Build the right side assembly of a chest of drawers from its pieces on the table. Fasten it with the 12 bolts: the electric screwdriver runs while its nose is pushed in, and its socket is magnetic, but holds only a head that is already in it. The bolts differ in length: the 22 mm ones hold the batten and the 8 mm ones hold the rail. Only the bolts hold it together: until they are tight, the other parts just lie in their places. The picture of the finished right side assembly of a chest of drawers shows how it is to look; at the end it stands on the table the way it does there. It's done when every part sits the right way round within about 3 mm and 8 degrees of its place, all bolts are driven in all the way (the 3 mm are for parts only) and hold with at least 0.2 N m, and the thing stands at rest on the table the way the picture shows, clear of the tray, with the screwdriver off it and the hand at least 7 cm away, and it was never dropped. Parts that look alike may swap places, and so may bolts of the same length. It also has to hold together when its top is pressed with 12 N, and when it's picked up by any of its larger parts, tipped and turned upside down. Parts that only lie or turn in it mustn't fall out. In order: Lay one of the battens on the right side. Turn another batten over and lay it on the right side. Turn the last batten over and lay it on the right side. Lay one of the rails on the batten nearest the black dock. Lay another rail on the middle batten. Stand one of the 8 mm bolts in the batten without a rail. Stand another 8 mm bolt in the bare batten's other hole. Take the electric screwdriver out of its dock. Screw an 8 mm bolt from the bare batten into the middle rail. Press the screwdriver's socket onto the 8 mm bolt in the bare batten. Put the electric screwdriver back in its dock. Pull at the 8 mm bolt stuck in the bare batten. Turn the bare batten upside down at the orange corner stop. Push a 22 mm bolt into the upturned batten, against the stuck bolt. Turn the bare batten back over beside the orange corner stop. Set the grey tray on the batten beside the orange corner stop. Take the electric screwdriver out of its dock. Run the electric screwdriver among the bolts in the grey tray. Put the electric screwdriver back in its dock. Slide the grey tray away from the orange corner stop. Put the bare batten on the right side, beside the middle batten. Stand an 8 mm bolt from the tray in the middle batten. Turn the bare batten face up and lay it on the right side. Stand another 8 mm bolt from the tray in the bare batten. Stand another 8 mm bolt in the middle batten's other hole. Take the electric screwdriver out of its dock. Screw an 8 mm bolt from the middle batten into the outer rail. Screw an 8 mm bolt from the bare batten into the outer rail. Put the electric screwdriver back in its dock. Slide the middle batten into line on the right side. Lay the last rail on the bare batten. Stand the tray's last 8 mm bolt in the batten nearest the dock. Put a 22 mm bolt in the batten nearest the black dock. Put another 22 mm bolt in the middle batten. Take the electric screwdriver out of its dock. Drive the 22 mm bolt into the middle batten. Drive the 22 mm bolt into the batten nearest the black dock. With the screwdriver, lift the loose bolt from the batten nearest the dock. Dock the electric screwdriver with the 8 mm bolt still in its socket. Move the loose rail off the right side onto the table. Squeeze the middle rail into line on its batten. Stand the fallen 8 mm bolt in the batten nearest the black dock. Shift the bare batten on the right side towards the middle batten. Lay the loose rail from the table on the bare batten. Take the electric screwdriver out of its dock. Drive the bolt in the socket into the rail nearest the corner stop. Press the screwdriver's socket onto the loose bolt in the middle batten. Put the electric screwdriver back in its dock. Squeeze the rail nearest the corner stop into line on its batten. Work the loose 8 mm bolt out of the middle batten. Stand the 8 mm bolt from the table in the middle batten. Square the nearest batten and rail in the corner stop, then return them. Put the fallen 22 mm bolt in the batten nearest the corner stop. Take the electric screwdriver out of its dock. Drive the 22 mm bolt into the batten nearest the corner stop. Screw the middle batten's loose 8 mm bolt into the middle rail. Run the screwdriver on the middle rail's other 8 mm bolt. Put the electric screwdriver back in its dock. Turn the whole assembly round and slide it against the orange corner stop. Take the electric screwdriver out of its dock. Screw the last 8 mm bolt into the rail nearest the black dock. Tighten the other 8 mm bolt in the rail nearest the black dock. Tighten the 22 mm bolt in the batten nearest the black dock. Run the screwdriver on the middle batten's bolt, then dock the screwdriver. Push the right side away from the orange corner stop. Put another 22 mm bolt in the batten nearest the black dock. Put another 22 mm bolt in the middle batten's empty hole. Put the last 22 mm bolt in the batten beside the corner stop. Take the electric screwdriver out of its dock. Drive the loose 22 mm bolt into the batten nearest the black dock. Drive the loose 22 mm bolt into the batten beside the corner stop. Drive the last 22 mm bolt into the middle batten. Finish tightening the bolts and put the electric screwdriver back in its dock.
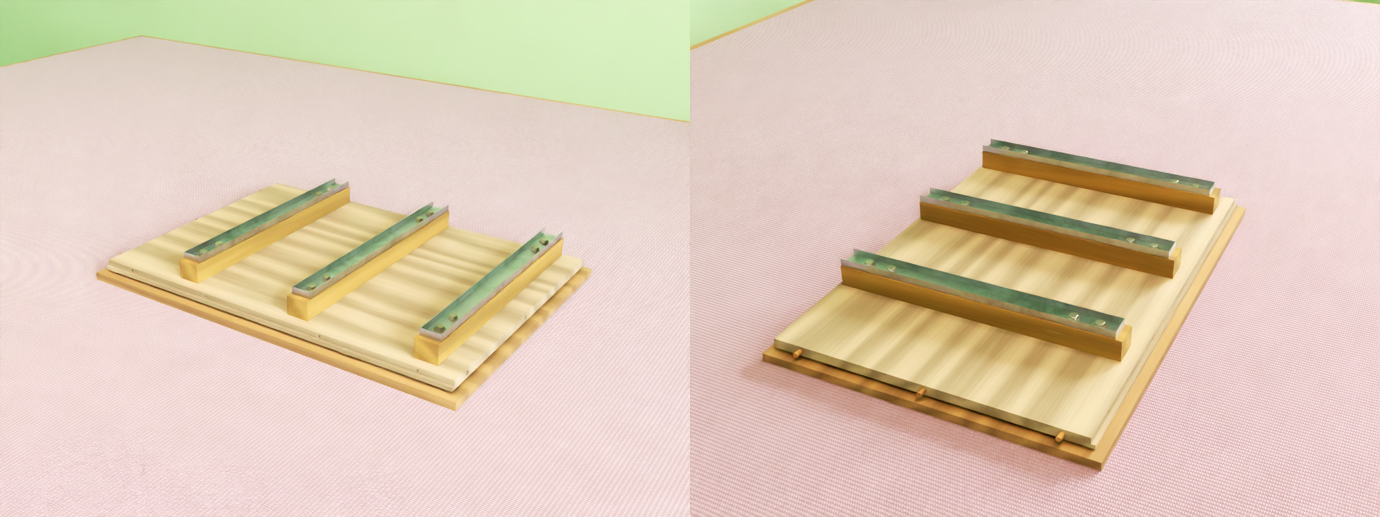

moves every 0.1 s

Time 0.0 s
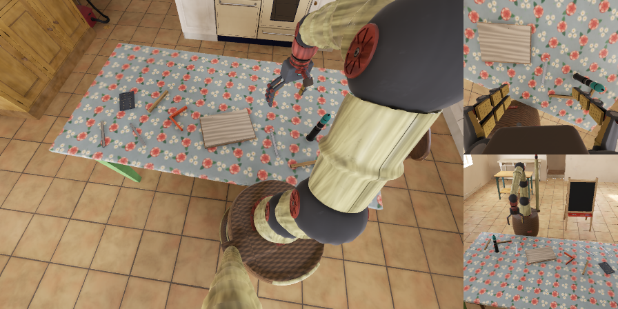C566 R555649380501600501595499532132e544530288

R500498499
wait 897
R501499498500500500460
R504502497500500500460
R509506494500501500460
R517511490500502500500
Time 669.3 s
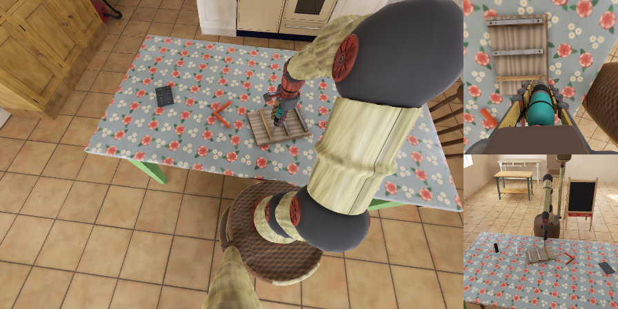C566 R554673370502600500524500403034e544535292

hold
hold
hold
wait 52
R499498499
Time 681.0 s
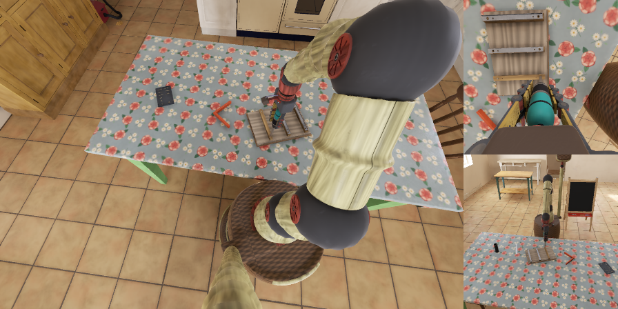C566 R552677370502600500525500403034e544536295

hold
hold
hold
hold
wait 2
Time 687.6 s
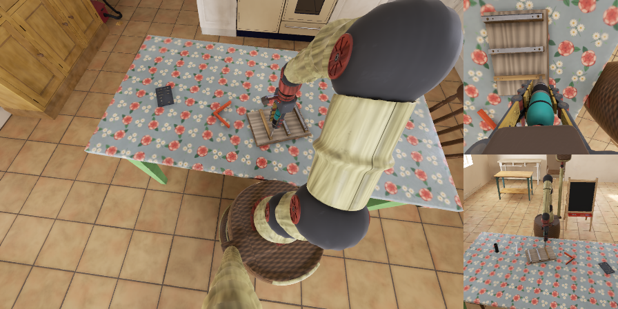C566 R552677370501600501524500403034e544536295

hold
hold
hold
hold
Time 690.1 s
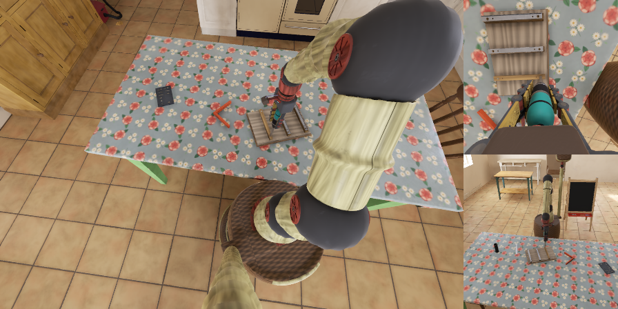C566 R552677370501600500524500403034e544536295

hold
hold
hold
hold
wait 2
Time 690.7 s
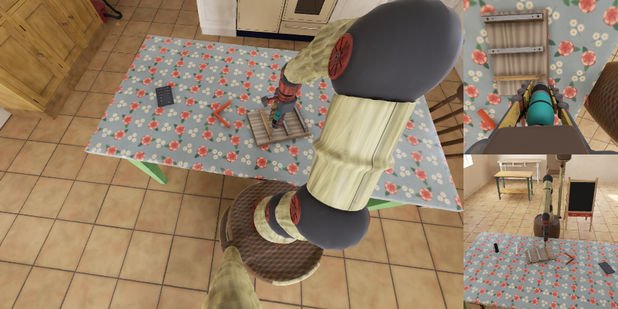C566 R552677370502600501524500403034e544536295

hold
hold
hold
hold
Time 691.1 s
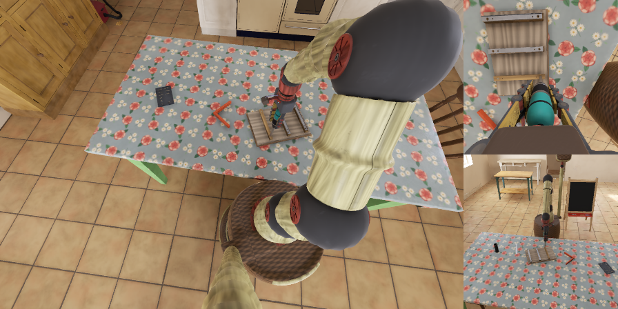C566 R552677370502600500524500403034e544536295

hold
hold
hold
hold
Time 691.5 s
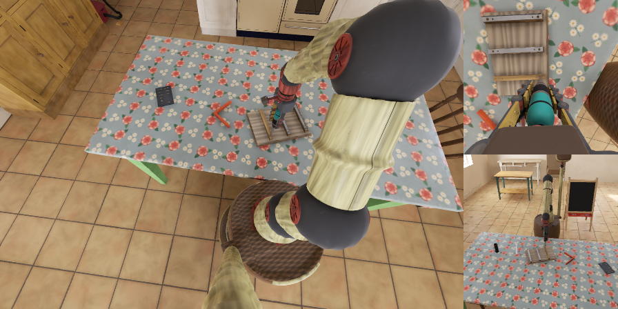C566 R552677370502600500524500403034e544536295

hold
hold
hold
hold
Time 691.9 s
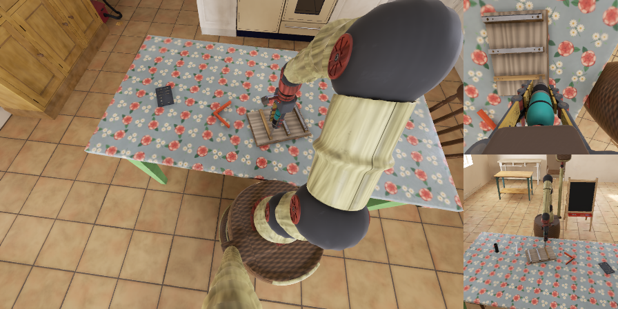C566 R552677370502600500524500403034e544536295

hold
hold
hold
hold
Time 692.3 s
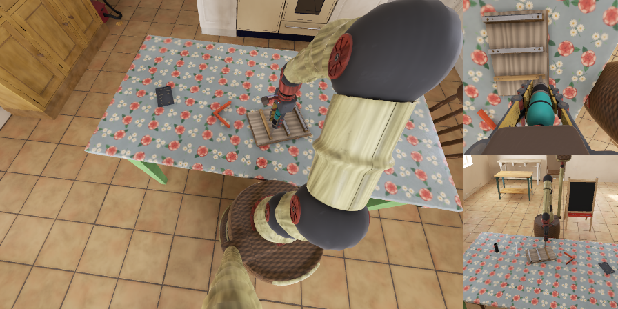C566 R552677370502600500524500403034e544536295

hold
hold
hold
hold
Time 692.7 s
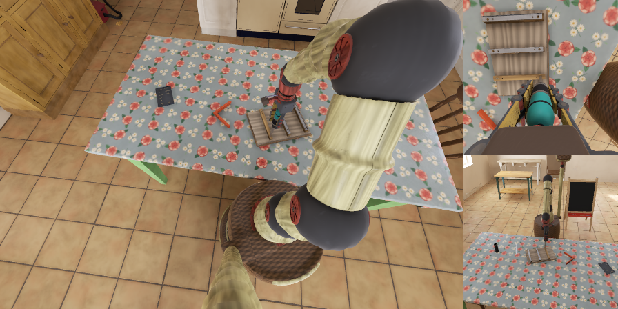C566 R552677370502600501524500403034e544536295

hold
hold
hold
hold
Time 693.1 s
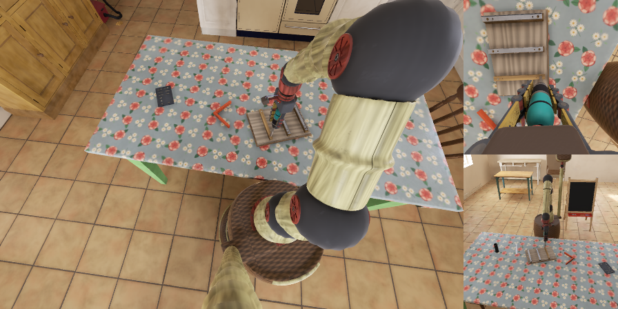C566 R552677370502600500524500403034e544536295

hold
hold
hold
hold
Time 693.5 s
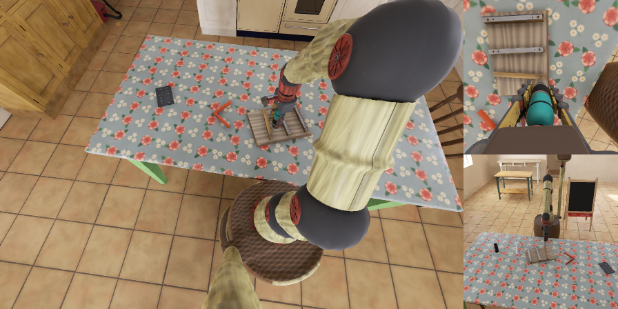C566 R552677370502600501524500403034e544536295

hold
hold
hold
hold
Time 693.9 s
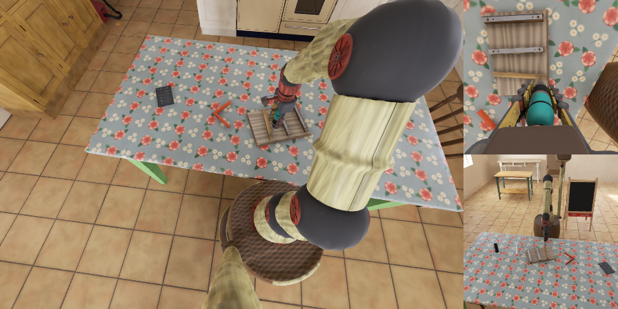C566 R552677370502600501524500403034e544536295

hold
hold
hold
hold
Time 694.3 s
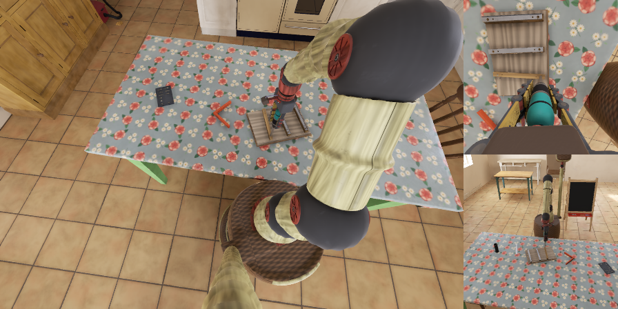C566 R552677370502600501523500403034e544536295

hold
hold
R499501498
R499499498
